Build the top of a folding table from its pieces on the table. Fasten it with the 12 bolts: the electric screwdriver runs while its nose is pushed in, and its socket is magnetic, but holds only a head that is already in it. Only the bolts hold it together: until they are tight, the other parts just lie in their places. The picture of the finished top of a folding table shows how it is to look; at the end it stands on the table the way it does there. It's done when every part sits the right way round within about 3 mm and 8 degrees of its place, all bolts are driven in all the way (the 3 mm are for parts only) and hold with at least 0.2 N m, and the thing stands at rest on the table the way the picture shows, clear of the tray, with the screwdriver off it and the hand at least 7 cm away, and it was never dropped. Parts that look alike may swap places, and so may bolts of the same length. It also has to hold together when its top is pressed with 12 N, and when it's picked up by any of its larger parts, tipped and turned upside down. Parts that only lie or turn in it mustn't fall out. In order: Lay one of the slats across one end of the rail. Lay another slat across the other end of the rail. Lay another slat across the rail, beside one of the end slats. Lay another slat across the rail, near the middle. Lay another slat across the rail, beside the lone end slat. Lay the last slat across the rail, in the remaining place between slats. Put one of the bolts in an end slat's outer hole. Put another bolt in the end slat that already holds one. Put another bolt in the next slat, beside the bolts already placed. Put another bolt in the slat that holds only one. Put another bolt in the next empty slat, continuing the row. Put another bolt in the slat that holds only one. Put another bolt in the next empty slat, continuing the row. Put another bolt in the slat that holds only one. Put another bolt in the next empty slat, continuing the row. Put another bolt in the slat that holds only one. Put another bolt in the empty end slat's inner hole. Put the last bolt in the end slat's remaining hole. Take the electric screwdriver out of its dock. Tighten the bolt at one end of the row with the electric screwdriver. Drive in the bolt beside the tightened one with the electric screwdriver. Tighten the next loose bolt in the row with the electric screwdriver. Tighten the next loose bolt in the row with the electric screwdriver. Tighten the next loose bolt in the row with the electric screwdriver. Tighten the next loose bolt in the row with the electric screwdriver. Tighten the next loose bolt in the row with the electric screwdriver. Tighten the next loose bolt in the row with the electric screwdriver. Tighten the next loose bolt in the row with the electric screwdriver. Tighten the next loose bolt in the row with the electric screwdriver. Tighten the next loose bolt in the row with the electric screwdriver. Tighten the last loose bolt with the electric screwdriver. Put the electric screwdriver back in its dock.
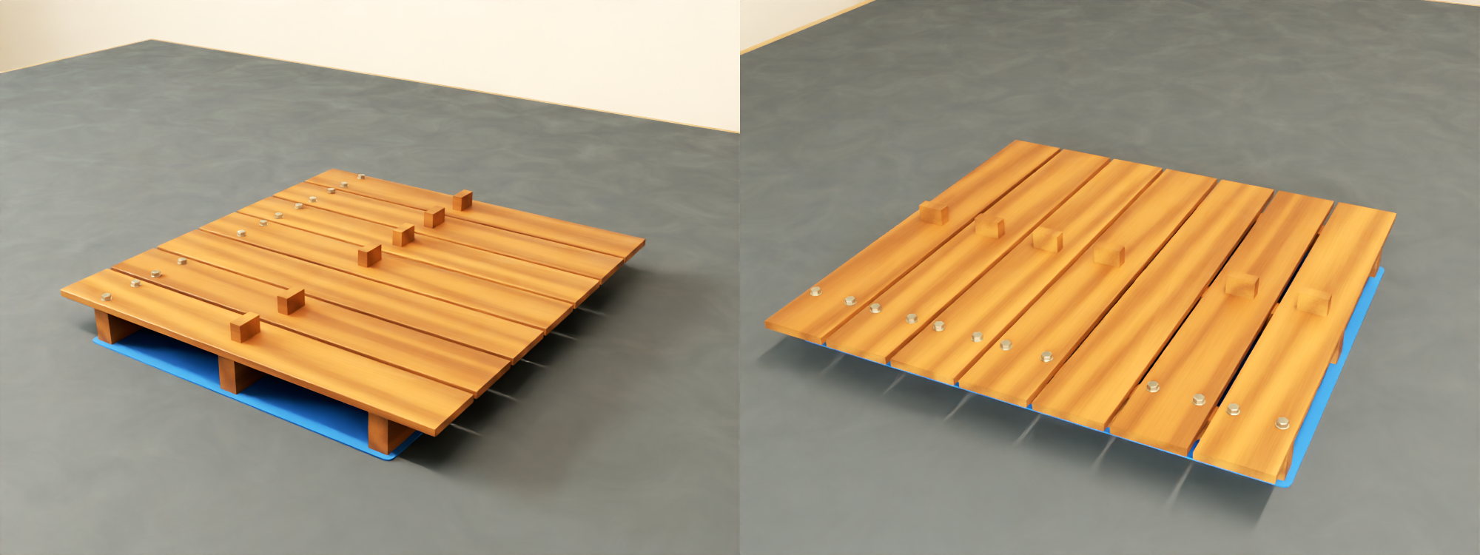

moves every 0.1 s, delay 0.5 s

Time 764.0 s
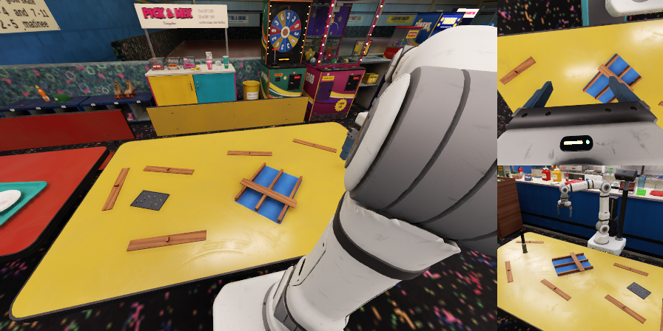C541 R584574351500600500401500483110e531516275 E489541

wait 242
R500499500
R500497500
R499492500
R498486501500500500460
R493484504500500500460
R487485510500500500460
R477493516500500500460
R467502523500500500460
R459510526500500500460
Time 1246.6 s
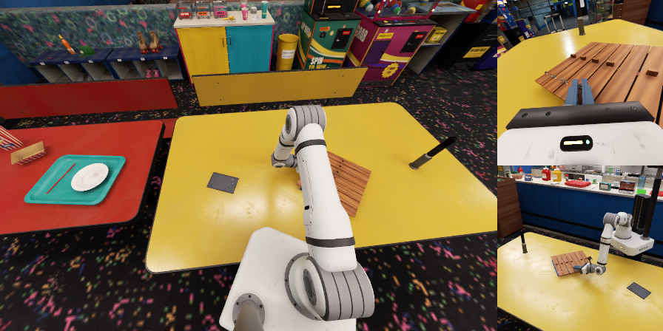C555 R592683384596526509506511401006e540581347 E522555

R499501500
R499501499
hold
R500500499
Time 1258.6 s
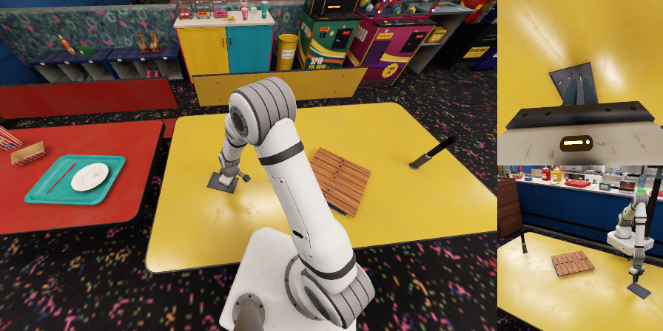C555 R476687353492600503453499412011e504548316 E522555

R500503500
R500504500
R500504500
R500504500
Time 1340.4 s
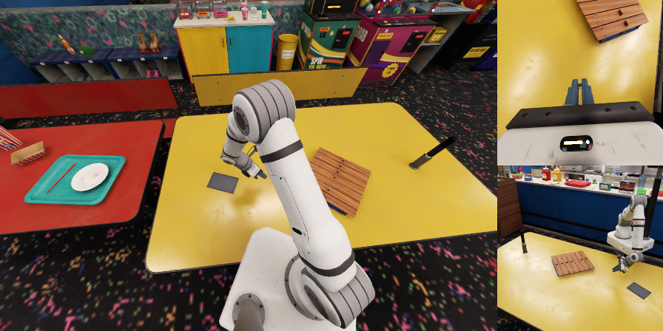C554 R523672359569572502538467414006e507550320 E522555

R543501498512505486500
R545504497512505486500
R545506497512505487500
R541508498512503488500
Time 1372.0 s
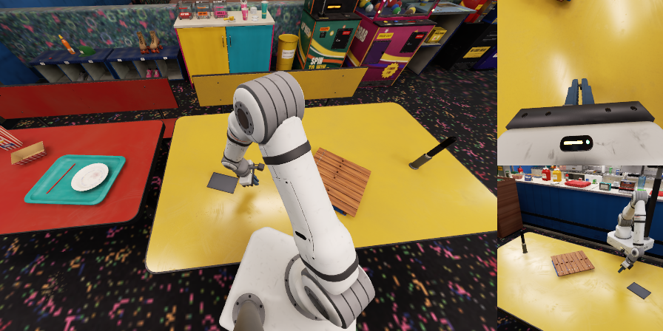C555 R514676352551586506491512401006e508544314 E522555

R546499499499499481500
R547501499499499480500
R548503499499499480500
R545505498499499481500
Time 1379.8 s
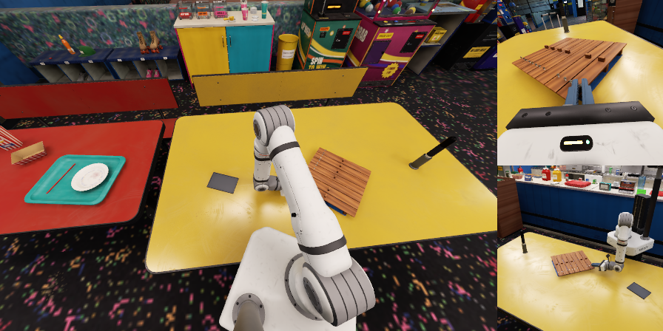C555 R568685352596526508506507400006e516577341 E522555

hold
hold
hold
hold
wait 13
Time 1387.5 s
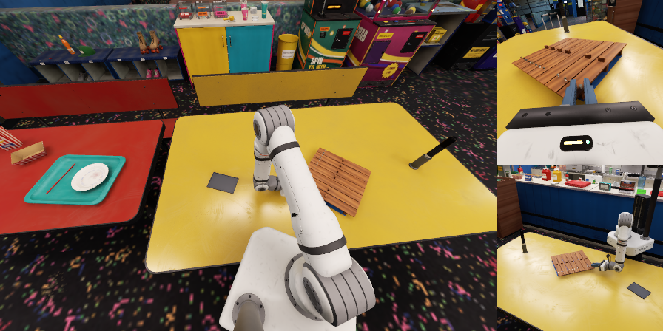C555 R568685352596526508506507400011e516577341 E522555

R500490500
R500482499
R499473498500500502500
R499465497500500504500
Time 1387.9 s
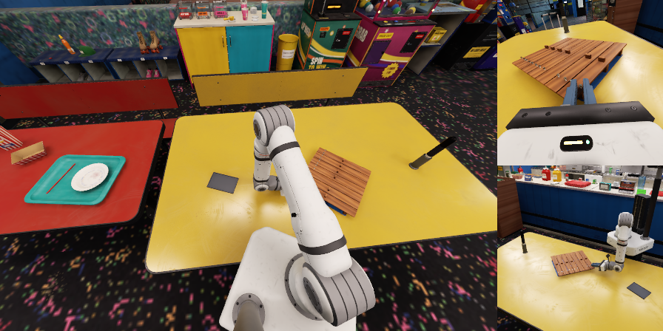C555 R568684352596526508506507400011e516577341 E522555

R500457495499500508500
R501451493499500511500
R500448491499500515500
R500447489498500517500
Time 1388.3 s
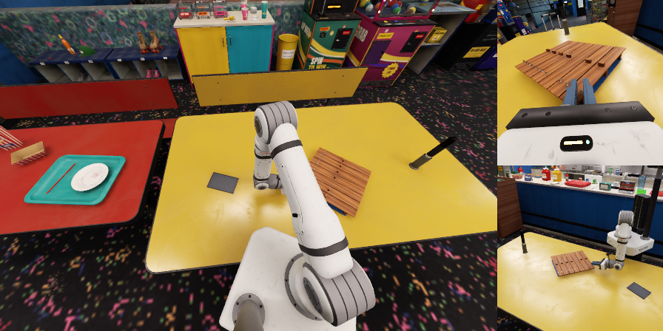C555 R568678352596527508506507400011e517570338 E522555

R500448487498501520500
R500452486498501523500
R500457485498501524500
R500463485498500524500
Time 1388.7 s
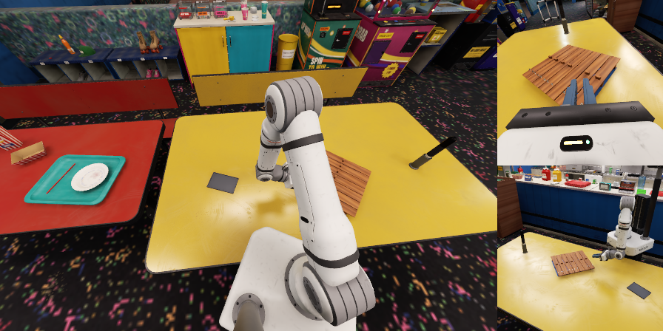C555 R568658349591542508506507400011e524545323 E522555

R500469486498500525500
R500475487497500525500
R500483487497500525500
R500491486497500525500
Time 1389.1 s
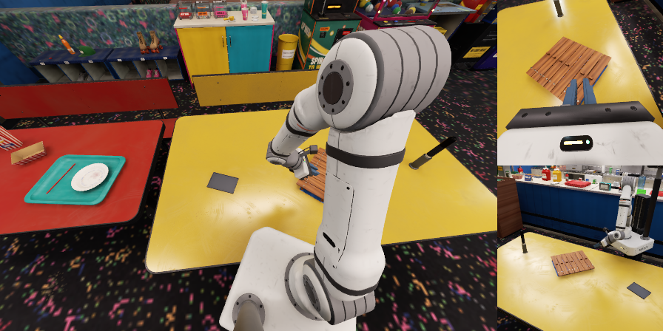C554 R568638344573568506503505400011e538521292 E522555

R500500486498500526500
R500508487498500525500
R499516488498500522500
R499519490498500517500
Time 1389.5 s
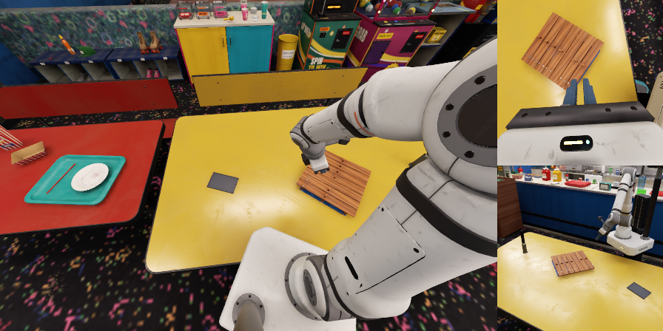C554 R569627338545589504502503400011e546513268 E522555

R500515493499500511500
R500508496500500506500
R500503498
hold
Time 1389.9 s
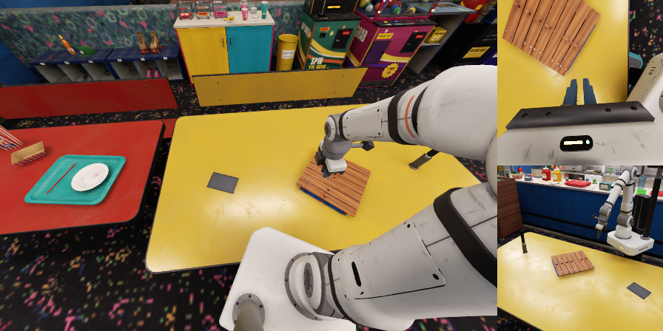C554 R570629333512599501501501400011e549512263 E522555

hold
hold
hold
hold
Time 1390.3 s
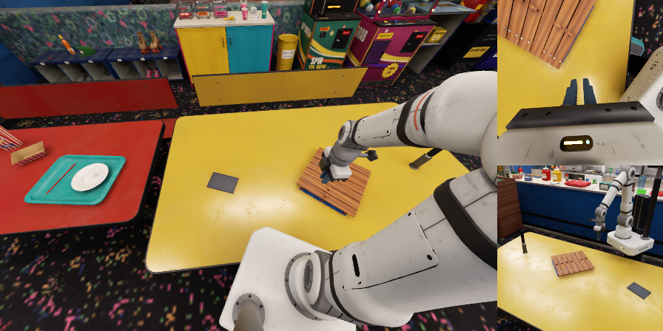C554 R570634331501600501501501400011e551513266 E522555

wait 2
B500500499
R502500500 B499500494
R505500499500501500500 B497500485
R510500496500503500500 B496500472
R515500494500505500500 B494500458
R518500494500505500500 B492500446
R519500492500506500500 B491500433
R519500491500506500500 B490500422
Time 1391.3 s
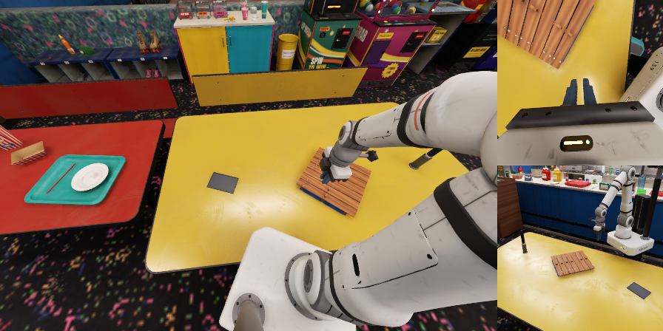C555 R571634331501600500501500400011e551513266 E522555

R520500492500506500500 B489500411
R517500492500505500500 B487500401
R515499491500505500500 B488499392
R517501493499505500500 B487499383
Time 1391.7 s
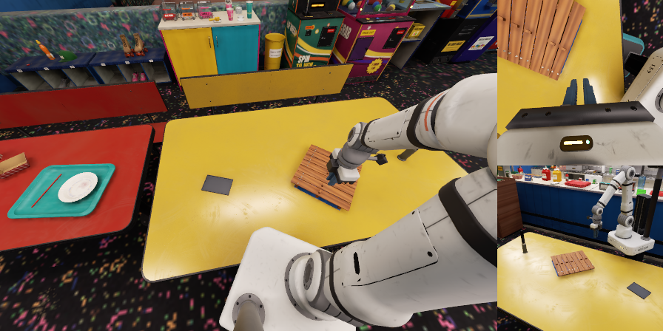C554 R578633328501600501493501400011e553513266 E522555

R515500493500504500500 B485501378
R507499493500503499500 B485499376
R508500496500502499500 B487497377
R509502499 B484500373
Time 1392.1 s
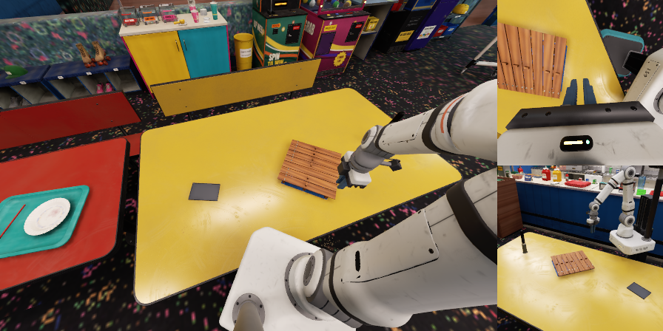C554 R585633325500600501485501401011e554513265 E522555

R500498497500501499500 B485500373
R497498499 B487496381
R503502503500499501500 B486497385
R492501505500497500500 B483501395
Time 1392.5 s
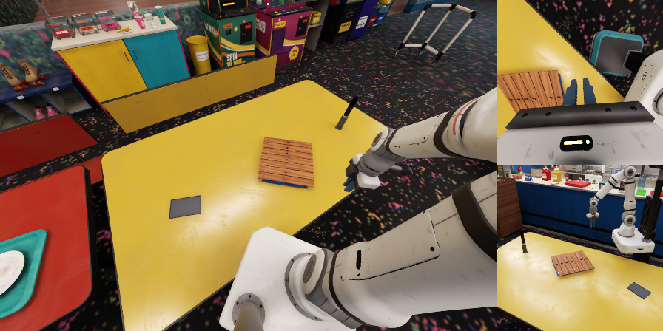C555 R589634322500600500481500402011e554513264 E522555

R482497503501496499500 B488496408
R492501508500496500500 B490494415
R492502508499496501500 B490498425
R479498505500496499500 B492497434
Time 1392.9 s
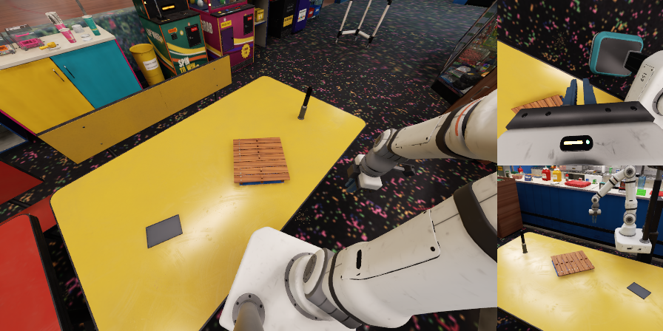C555 R589635322500600500480500402011e552513264 E522555

R484500507500495500500 B495495448
R489502509500495501500 B495496460
R480499508500494500500 B497496472
R480499507500494500500
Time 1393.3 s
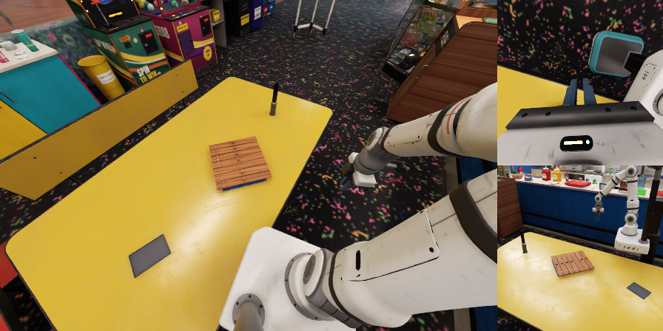C554 R585634325500600500486500401011e554513265 E522555

R486501507500495501500
R487500505500496500500
R489499502500497500500
R494500501
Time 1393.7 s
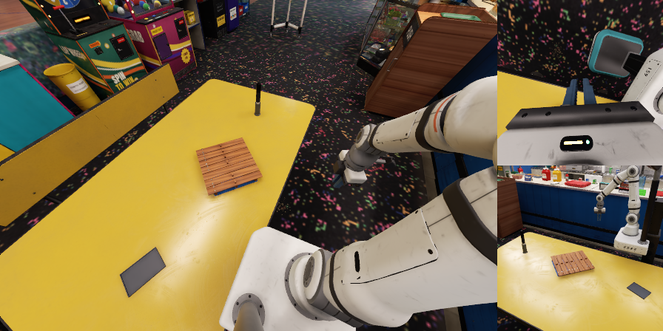C554 R579633328501600500493500400011e554513266 E522555

R498500501500499500500
R498500501
hold
R499500500
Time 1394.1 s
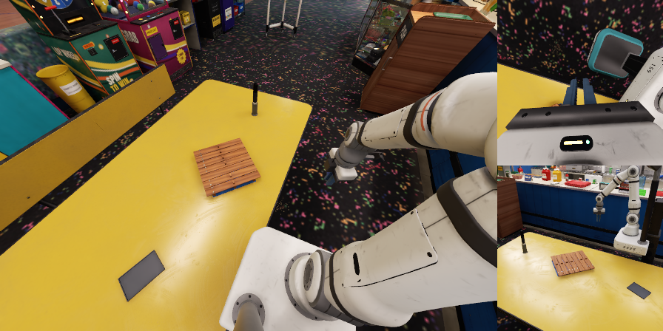C554 R573633330501600500499500400011e552513266 E522555

hold
R500500500 B500500500
hold
hold
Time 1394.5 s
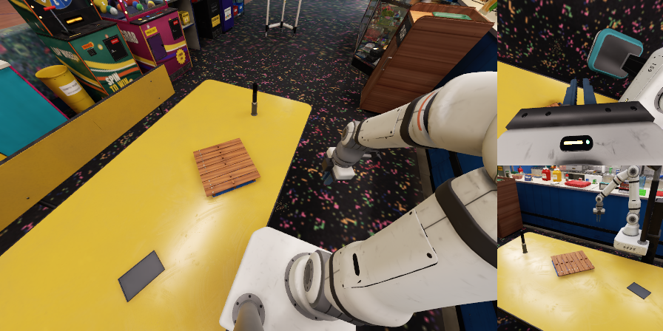C554 R572634330501600500500500400011e552513266 E522555

hold
B501500501
R499500500 B506500506
R496500502500499500500 B514500512
R493500504500497500500 B521500522
